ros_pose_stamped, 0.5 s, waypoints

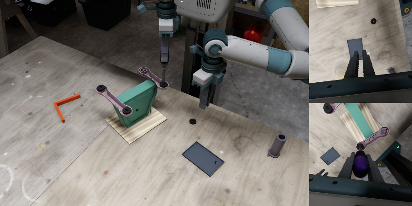R 467 42 347, 0 0 -100, -86 -52 0, 33. L 530 252 248, 0 0 -100, -97 22 0, 12. Base. Camera 1258 484 976, -61 -37 -70, -53 85 0
right_pose: {position: {x: 0.4671, y: 0.0417, z: 0.3472}, orientation: {x: -0.871, y: 0.492, z: -0.003, w: 0.000}}
right_gripper: {position: 0.0332}
left_pose: {position: {x: 0.5301, y: 0.2521, z: 0.2479}, orientation: {x: 0.623, y: -0.782, z: 0.000, w: 0.000}}
left_gripper: {position: 0.0117}
base: {forward: 0.0000, left: 0.0000, turn_left: 0.000}

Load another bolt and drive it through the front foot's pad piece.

right_pose: {position: {x: 0.4671, y: 0.0410, z: 0.3416}, orientation: {x: -0.870, y: 0.492, z: -0.003, w: -0.001}}
right_gripper: {position: 0.0232}
left_pose: {position: {x: 0.5304, y: 0.2520, z: 0.2477}, orientation: {x: 0.623, y: -0.782, z: 0.000, w: 0.000}}
base: {forward: 0.0000, left: -0.0001, turn_left: 0.000}
